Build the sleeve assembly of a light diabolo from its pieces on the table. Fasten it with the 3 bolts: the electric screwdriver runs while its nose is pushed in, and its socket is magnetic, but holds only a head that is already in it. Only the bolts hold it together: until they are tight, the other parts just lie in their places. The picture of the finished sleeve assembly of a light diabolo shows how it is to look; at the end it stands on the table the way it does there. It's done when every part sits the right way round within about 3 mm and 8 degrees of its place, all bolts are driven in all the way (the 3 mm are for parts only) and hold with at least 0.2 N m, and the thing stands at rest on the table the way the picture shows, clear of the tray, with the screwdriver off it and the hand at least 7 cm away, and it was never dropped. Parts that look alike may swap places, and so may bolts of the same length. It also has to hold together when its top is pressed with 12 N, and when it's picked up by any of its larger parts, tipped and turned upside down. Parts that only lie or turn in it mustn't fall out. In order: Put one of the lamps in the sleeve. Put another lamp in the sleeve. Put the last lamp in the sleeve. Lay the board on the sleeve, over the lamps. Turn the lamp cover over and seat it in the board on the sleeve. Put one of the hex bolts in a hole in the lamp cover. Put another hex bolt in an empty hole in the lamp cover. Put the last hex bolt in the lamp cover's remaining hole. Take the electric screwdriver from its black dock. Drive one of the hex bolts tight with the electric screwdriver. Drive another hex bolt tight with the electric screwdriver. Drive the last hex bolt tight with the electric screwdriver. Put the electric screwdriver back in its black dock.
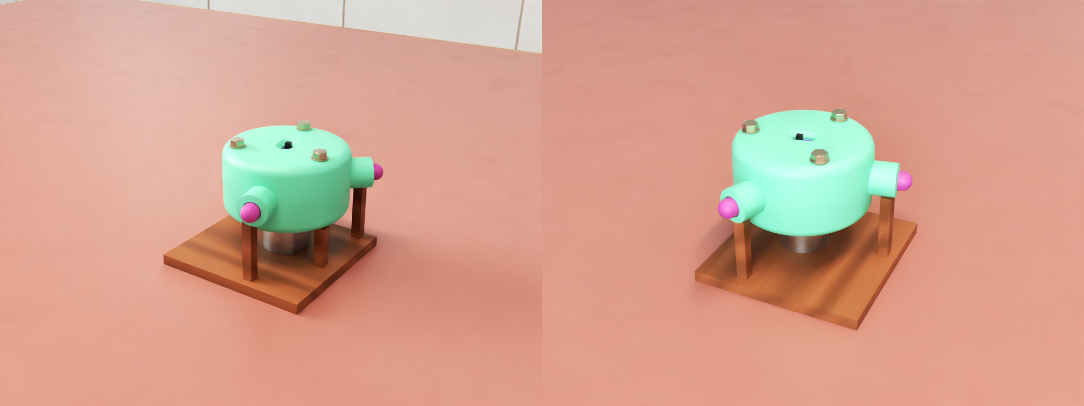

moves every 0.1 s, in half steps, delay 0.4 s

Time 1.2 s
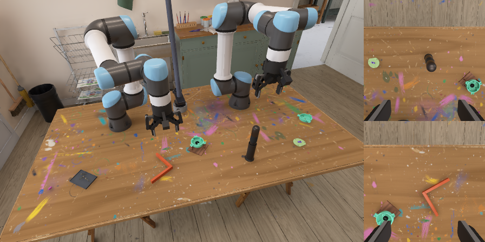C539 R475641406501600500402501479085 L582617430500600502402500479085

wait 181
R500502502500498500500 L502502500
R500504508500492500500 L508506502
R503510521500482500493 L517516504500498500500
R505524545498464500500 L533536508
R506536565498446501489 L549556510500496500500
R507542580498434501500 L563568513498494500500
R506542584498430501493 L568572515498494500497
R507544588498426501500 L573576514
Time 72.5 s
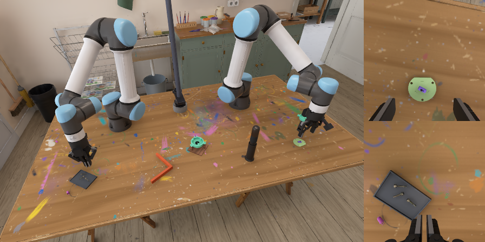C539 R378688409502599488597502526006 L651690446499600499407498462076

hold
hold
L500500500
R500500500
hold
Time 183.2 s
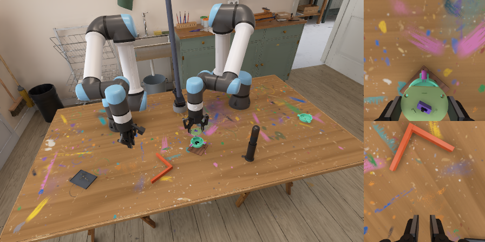C539 R429673423501600500465500406016 L508686457501600500598499519061

L505530479499500504500
L503524488
L501516496500500502500
L500510500
hold
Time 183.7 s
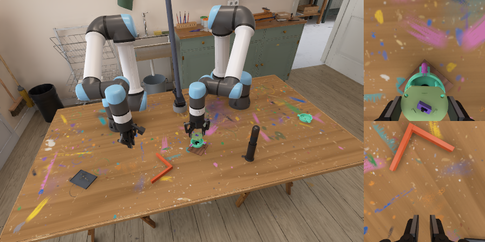C539 R429673423501600500465500406016 L509691452498600500598502518061

hold
hold
hold
hold
hold
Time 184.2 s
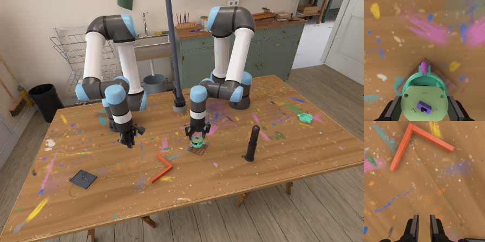C539 R429673423501600500465500406016 L509695452497600500598503518061

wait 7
L500502500
L500504500
L500506500498500501500
L500506500
L500508500498500501500
L500508500498500501500
L500508500
L500508500
L500508500
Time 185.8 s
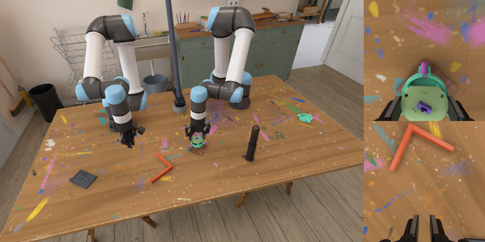C539 R429673423501600500465500406016 L509696452496600499598504518061

L500500500
hold
hold
hold
hold
hold
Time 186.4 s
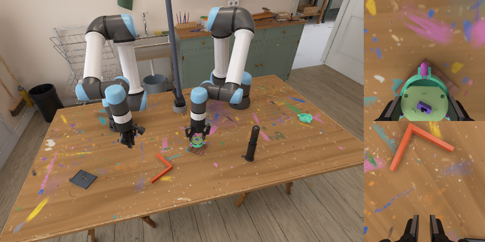C539 R429673423501600500465500406016 L509697452496600498598505518061

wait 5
L500500500500500500514
hold
hold
L500500500500500500492
hold
hold
hold
hold
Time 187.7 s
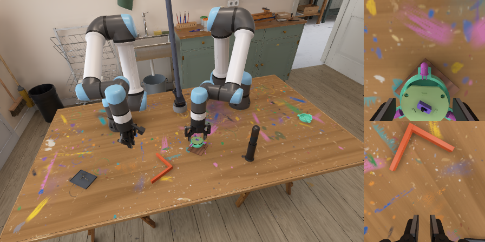C539 R429673423501600500465500406016 L509698452496600498598505518075

L500500500500500500503
hold
L500500500500500500504
hold
L500496500
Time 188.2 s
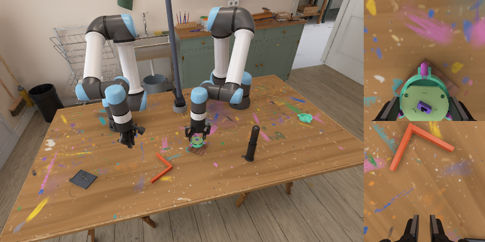C539 R429673423501600500465500406016 L509698452496600498598505518067

L500488500
L502476500
L502462500
L501456502
L501464502
